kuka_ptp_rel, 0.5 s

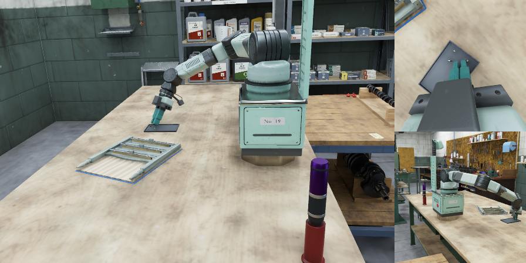R joints 76 91 64 78 -53 45 -66, 492 -320 787, 36 39 -85, 74 -68 0, 6. Camera 81 1213 1284, 13 -93 -33, -99 -12 -5

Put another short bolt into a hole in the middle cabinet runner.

PTP_REL {A1 0.17, A2 -0.05, A3 -0.34, A4 0.36, A5 -0.13, A6 -0.73, A7 0.65}
GRIP(3.6)
